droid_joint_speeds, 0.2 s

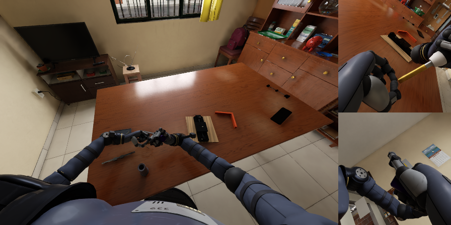R joints 30 4 -65 61 -17 89 133, 302 106 242, -90 29 33, 44 62 64, 0, tips 66 96 77, 21 35 77, 5 31 68, -11 29 62, -27 38 71. L joints -8 41 -14 94 117 -56 -20, 379 173 87, -33 -86 -38, -93 36 -1, 0, tips 18 -41 105, 20 -52 106, 7 -45 63, -10 -43 56, -22 -42 51. Torso joints 749. Base. Head 9 50. Camera 128 13 696, 63 10 -77, 16 -99 0

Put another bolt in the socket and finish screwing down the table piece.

[0.02, -0.02, 0.00, -0.07, 0.01, 0.04, 0.00, 1.00, 0.000, 0.000, 0.000, 0.000, 0.000, 0.000, 0.000, 0.000, 0.000, 0.000, 0.000, 0.000, 0.000, 0.000, 0.000, 0.04, -0.01, -0.03, -0.04, 0.01, -0.01, 0.00, 1.00, 0.000, 0.000, 0.000, 0.000, 0.000, 0.000, 0.000, 0.000, 0.000, 0.000, 0.000, 0.000, 0.000, 0.000, 0.000, 0.000, 0.000, 0.000, 0.00, 0.00, 0.00]
